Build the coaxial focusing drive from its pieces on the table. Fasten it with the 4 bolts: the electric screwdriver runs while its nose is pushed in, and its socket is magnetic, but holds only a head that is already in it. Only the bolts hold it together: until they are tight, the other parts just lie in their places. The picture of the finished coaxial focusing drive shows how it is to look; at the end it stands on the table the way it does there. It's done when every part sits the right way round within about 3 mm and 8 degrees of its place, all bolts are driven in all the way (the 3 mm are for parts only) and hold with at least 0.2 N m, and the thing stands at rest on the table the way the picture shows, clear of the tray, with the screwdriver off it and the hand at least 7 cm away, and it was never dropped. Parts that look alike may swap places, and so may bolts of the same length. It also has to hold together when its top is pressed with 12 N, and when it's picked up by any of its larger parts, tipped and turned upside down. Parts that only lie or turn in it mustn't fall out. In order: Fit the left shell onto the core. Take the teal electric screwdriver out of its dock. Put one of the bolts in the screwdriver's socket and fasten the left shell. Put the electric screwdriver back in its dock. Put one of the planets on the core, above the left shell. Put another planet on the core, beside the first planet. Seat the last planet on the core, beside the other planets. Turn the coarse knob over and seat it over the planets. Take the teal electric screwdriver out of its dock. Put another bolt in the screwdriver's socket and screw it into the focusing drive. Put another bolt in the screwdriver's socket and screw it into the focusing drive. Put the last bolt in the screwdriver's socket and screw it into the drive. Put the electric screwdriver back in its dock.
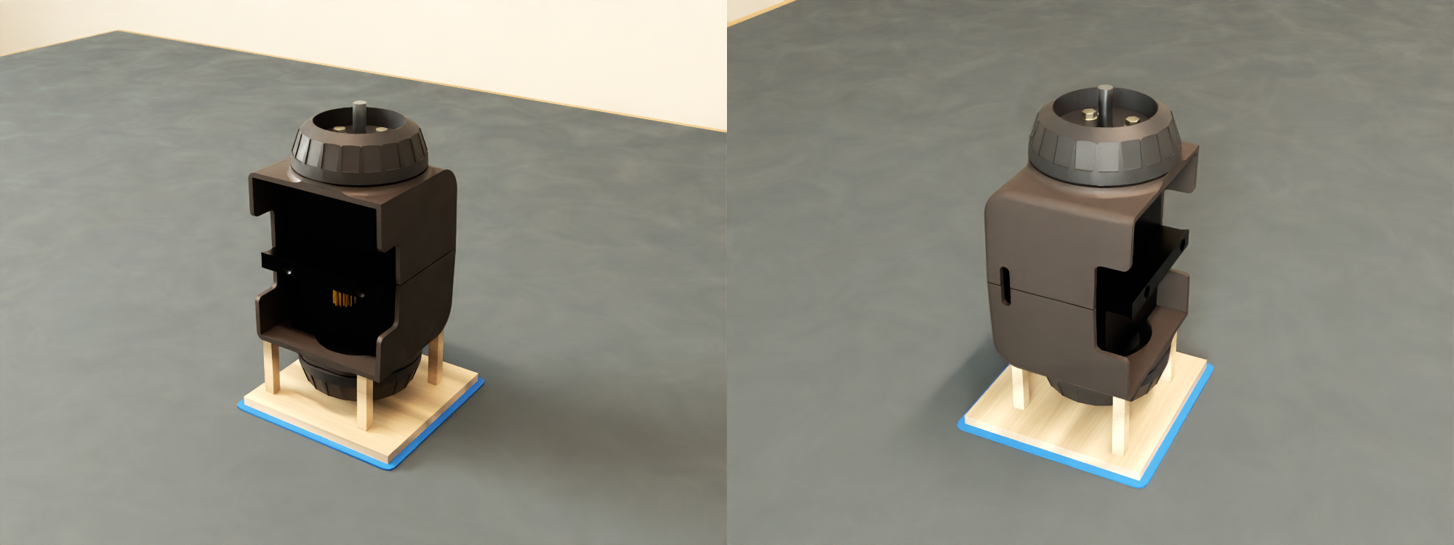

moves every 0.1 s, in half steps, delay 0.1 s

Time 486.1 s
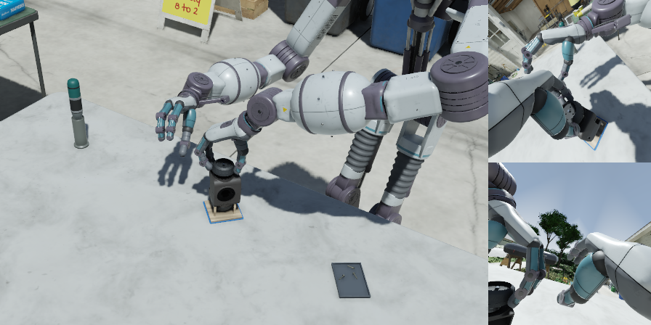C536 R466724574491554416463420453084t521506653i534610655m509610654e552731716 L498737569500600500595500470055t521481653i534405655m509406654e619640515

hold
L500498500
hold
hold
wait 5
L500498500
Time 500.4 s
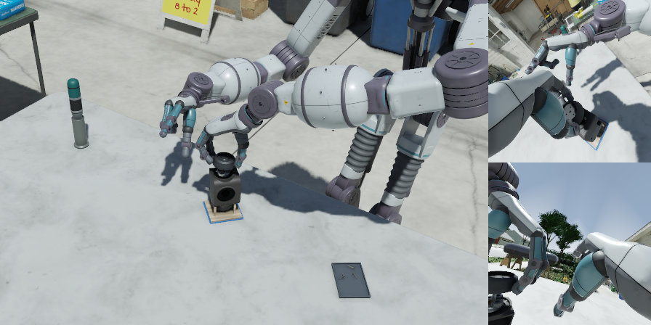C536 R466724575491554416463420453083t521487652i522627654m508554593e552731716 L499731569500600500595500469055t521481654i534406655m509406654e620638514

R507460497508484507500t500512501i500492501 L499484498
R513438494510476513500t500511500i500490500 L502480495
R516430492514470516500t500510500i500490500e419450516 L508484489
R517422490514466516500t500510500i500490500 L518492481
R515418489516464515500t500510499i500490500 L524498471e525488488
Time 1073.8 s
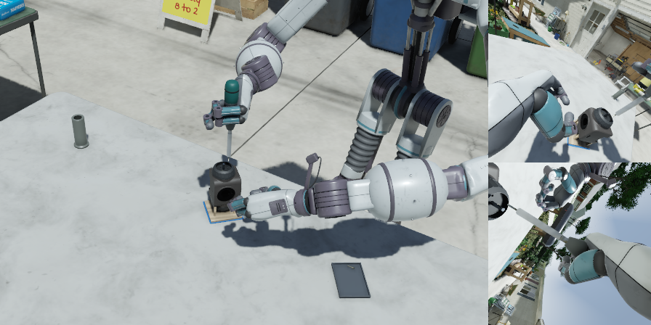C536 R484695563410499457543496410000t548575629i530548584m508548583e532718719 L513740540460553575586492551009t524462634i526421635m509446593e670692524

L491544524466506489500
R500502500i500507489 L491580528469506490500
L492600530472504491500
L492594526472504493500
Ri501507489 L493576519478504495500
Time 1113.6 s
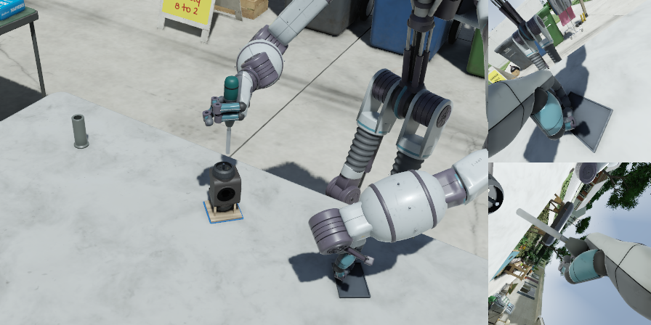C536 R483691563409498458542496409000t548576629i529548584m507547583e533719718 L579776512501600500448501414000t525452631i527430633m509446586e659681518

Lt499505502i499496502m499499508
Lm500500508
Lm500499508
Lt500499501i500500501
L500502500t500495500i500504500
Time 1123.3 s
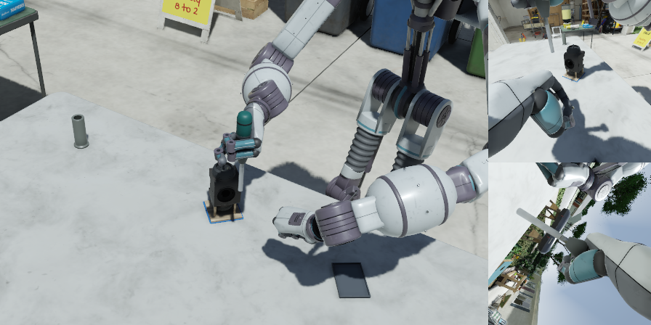C536 R492695528413499451549496413000t548576629i529548584m508547583e535721687 L546753519520589542591499459000t525449633i528434635m509444579e661681518

L479494503527470496500i500503499
L478490501528470498500
L478492501528470498500e503514507
L478494501528470498500
Rm499508489 L478496501527470496500
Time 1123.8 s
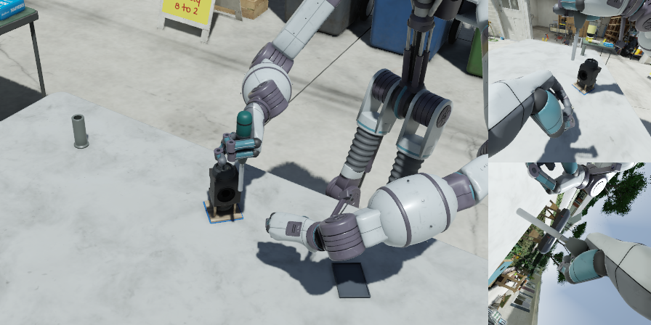C536 R492695528413499451549496413000t548576629i529548584m508547583e535721687 L540751521509575565599502484000t524449633i528434635m509444579e661685520

L478496501527470496500
L478494501529470495500
L479494503530470497500
L478496506528472498500
L477498508529474502500
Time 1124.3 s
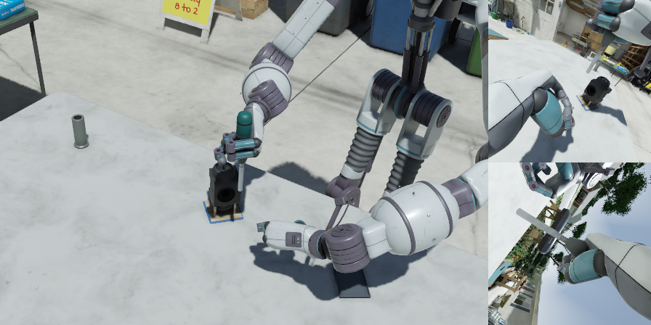C536 R492695528413499451549496413000t548576629i529548584m507547583e535721687 L534748522492557582599498510000t524449633i528434635m509444579e663690523

Rm500508490 L476496509531476505500
L474498510533480509500
L473496508534480511500e490538531
L473496508535482513500
L474498510535482513500
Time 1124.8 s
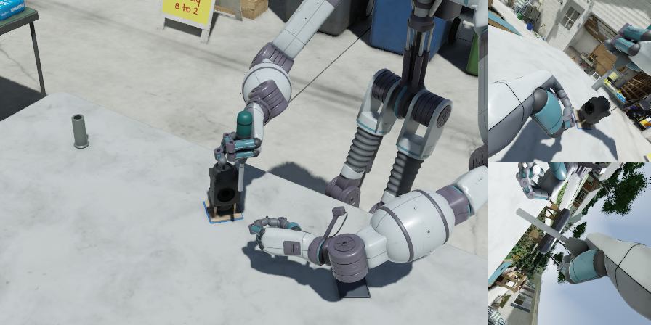C536 R492695528413499451549496413000t548576629i529548584m507547583e535721687 L526746524474532591596497529000t524449633i528434635m509444579e663699530

L472498511535482513500
L473494513535480513500e490556553
Rm501508489 L475490512535480513500e490562564
L477494517534482511500e488562569
L478494519527486510500
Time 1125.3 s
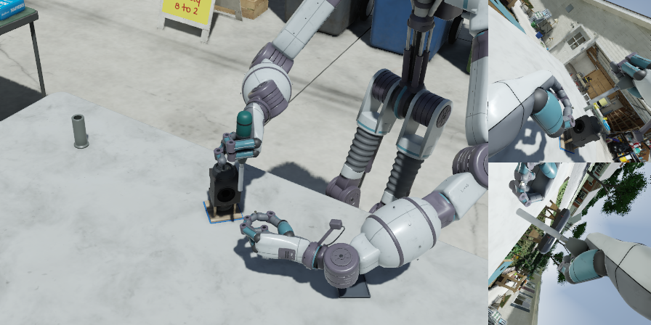C536 R492695528413499451549496413000t548576629i529548584m508547583e535721687 L519744526457501590590496543000t524449633i528434635m509444579e659711542

L476490524519490507500e489536547
L472488531511494504500e488530541
L471488538
Rm500508489 L475486536
L484484527
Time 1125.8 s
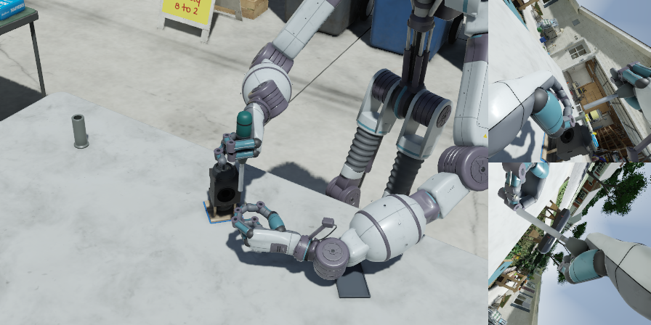C536 R492695528413499451549496413000t548576629i529548584m508547583e535721687 L512741533451486586587493549000t524449633i528434635m509444579e656720553

L492494517
hold
hold
L500500500
Rm499508489
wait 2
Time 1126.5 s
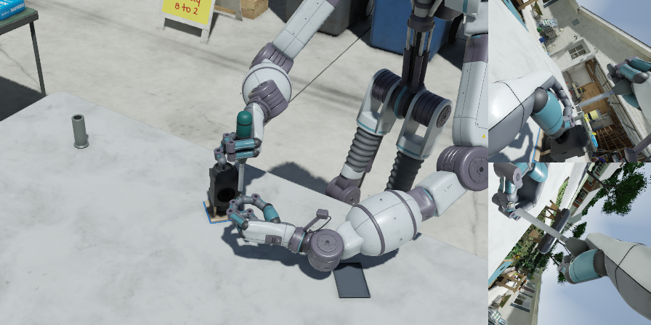C536 R492695528413499451549496413000t548576629i529548584m507547583e535721687 L510739537451486586587493549000t524449633i528434635m509444579e656721554

hold
hold
hold
Rm500508490
hold
Lt501495496
hold
hold
hold
hold
Rm501507489
hold
hold
hold
hold
Rm500508490
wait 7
Rm499508490
hold
hold
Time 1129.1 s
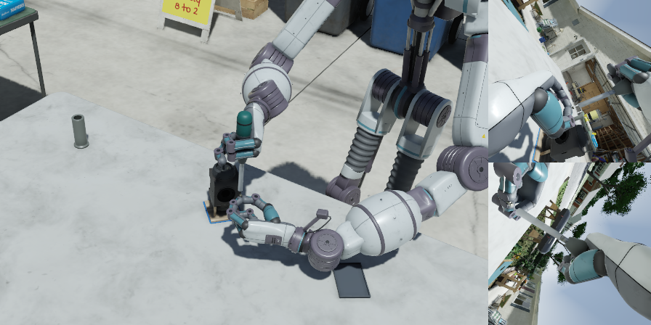C536 R492695528413499451549496413000t548576629i529548584m507547583e535721687 L510739537451486586587493549000t524449633i528434635m509444579e656721554

hold
hold
hold
hold
Rm500508490
hold
hold
hold
hold
hold
Rm501507489
hold
hold
hold
hold
Rm500508490
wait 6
Rm499508490
L499496503t500494496
L497492504
L497488504
L497488504
L499492503
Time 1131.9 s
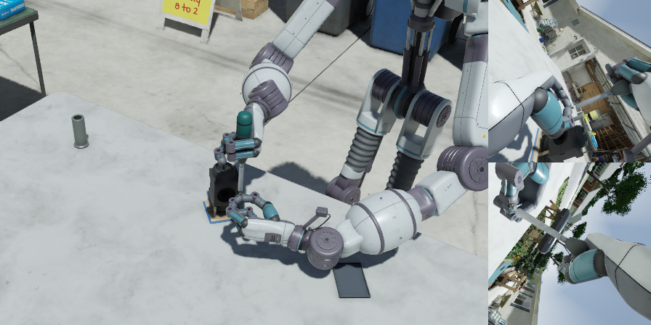C536 R492695528413499451549496413000t548576629i529548584m507547583e535721687 L509737537451486586587493549000t524449633i528434635m509444579e657721554

Rm500508490
hold
hold
L500498500
Lt501494496
hold
hold
Rm501507489
hold
hold
L500500500
hold
Rm500508490
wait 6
Rm499508490
hold
hold
hold
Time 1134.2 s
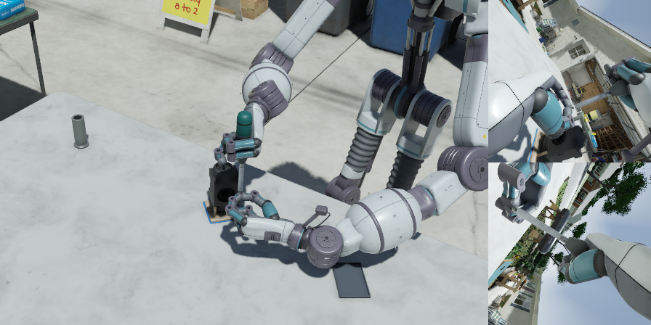C536 R492695528413499451549496413000t548576629i529548584m507547583e535721687 L509737537451486586587493549000t524449633i528434635m509444579e657721554

hold
hold
hold
Rm500508490 Lt502494496
hold
hold
hold
hold
hold
Rm501507489
hold
hold
hold
hold
Rm500508490
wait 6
Rm499508490
hold
hold
hold
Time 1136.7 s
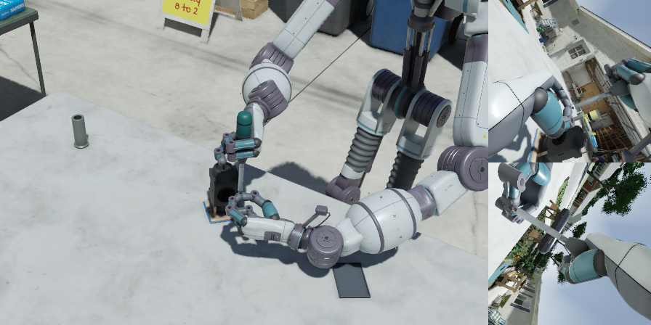C536 R492695528413499451549496413000t548576629i529548584m507547583e535721687 L509737537451486586587493549000t524449633i528434635m509444579e657721554

hold
hold
hold
Rm500508489
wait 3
L500498500
Ri501507490 L500496500
Rm501508490 L500494500
L503494501
L503496501
Ri501507489
L500496500
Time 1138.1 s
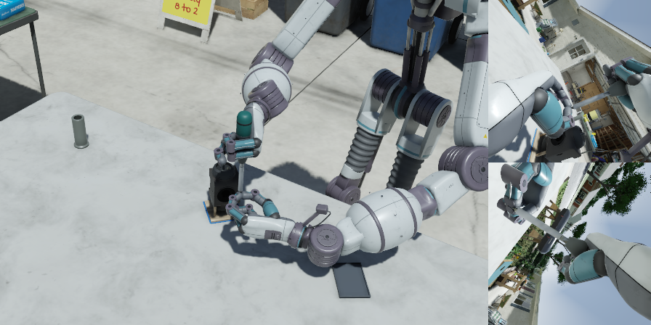C536 R492695528413499451549496413000t548576628i529548584m508547583e535721687 L509736537451486586587493549000t524449633i528434635m509444579e658720554

Rm500507489 L498494501
L498492501
L500492500
L500492500
L499492498
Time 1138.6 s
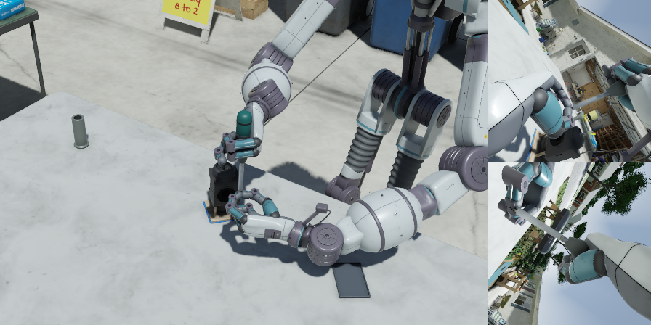C536 R492695528413500451549496413000t548576629i529548584m508547583e535720687 L509735537451486586587493549000t524449633i528434635m509444579e658720553

L499490498
L499490498
L500490500
Rm500508490 L502490499
L502490499
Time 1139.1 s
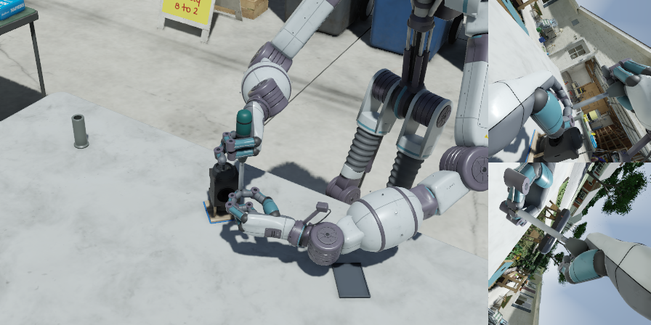C536 R492694528413500451549495413000t548576629i529548584m508547583e534720686 L509734537451486586587493549000t524449632i527433636m509444579e658720553

L500492500t501499500i501505497
Lt502500501i501504498m500500502
Lm500501503
Lm500501504
L501498502t503498500i501504498
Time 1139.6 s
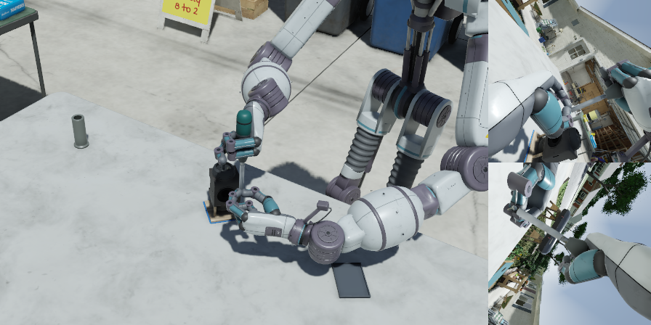C536 R492695528413501451549496413000t548576629i529548584m508547583e534720687 L509733537451486586587493549000t522448632i528434636m509445580e658720553

L501502502i501504497m500500501
L501504502t503497499i501505497m500500499
L501506502t503496499m500499497
L500506500
L500506500m500499498
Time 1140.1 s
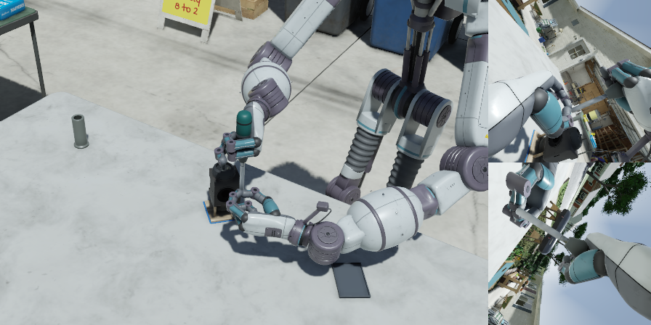C536 R492695528413501451549496413000t548576629i529548584m508547583e534720687 L509733537451486586587494549000t522448632i528434636m509445581e658720553

hold
Li501505497m500500499
Rm499507489
hold
hold
hold
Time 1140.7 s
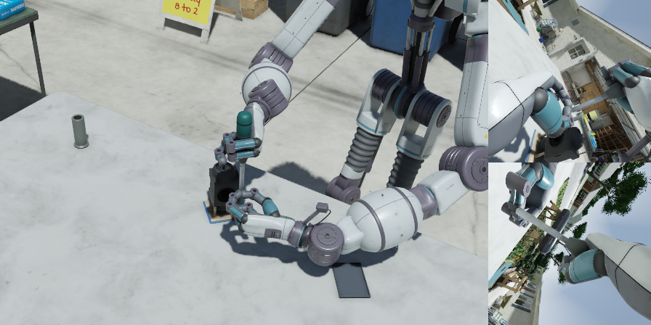C536 R492695528413500451549496413000t548576629i529548584m507547583e535720687 L509734537451486586587493549000t523447632i528434635m509444579e658720553

Rm500507489
hold
hold
hold
hold
hold
hold
hold
hold
hold
hold
Ri502507488
Rm500508489
hold
L501498502
Ri501507489
hold
hold
hold
hold
hold
Rm500508490
Ri501507489
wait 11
Ri500507489
Rm500507489
hold
Ri501507489
hold
hold
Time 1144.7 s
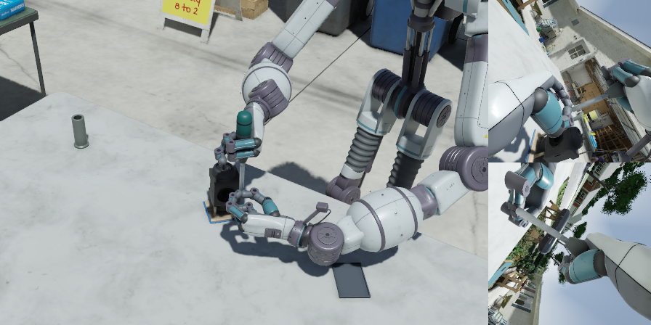C536 R492695528413500451549496413000t548576629i529548584m508547583e535721687 L509734537451486586587493549000t523447632i528434635m509444579e658720553

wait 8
R500496500 L503502496
R498478501 L512510483t501499499i500502498m500501502
R498456505i501507489 L523520465t501506500i499496499m500501508
R487450528 L528522452494500496500t501511501i499491500m500501509
R475464556501502497500 L525520451486500493500i498491501m500500508
R461478578501504497500m500508490 L517508466476500487500t500506501m499500507
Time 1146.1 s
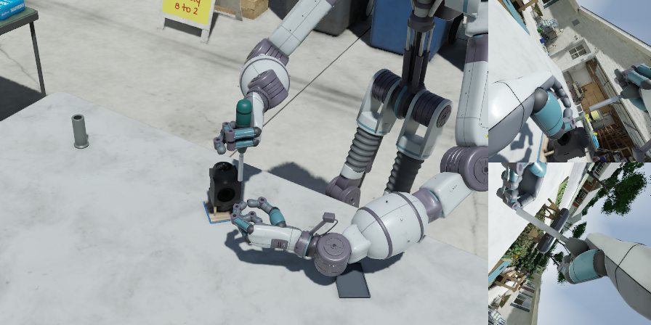C536 R490688531413499451549496413000t548576629i529548584m508547583e531718688 L513738529450489586587493549000t524455633i527428635m509446587e658719552

R457484584499504498500 L506498484468502484500e527462450
R454486586500504500500 L498488492465502481500
R453486584 L499490494462502480500m500500501
R451488585501504497500 L499492494462500480500
R449488585501504497500 L499490494463500482500
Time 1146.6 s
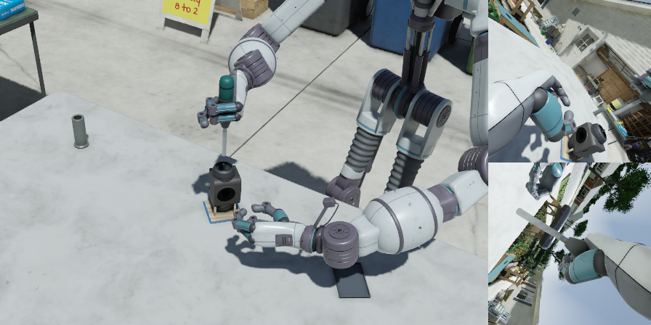C536 R479684552411499454546496412000t548576629i529548584m508547583e524714707 L515739526452520586587495550003t524459633i526424636m508446593e664710540

R450490587501504497500 L497490495465502481500
R452490586500504500500 L498490496464502479500
R455492583500504500500 L497490495464502479500e511430442
R458496579501506497500i502507489 L499492494463502482500
R467494566 L499494494463502482500
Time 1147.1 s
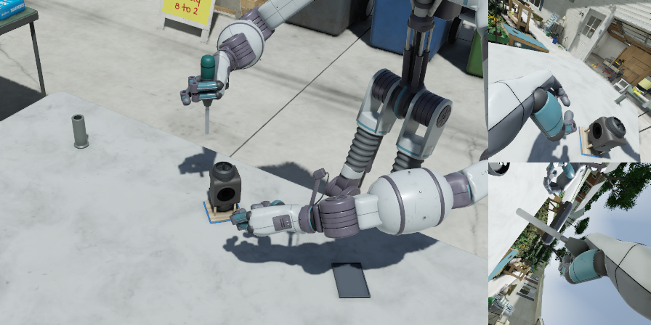C536 R467682574410499457543495410000t548576629i529548584m508547583e521707728 L514738524459553574586496550003t524459633i526424636m508446593e668696527

R475494551 L498494496464502479500
R487496528500502500500i501507489 L496492497464500479500
R496500511 L495494498464502479500
L496496497462502480500
L496494497462502480500
